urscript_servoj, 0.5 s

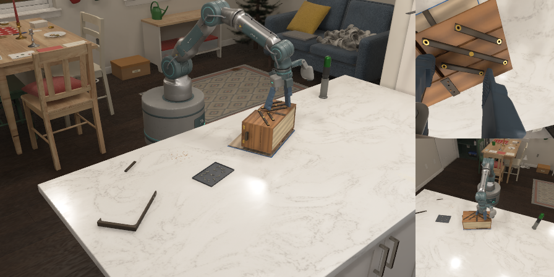R joints 21 36 76 10 64 23, 657 -196 915, 13 12 -98, 73 66 18, 85. Torso joints 34. Base. Camera 975 -1948 1674, -33 82 -47, 93 36 -1
servoj([0.3640, 0.6273, 1.3270, 0.1802, 1.1096, 0.3958])
rq_move(14)
set_torso([0.034])
set_base([0.000, 0.000, 0.0000])

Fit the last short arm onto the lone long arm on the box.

servoj([0.3639, 0.6091, 1.2871, 0.1754, 1.1664, 0.4071])
set_base([0.000, 0.000, 0.0001])
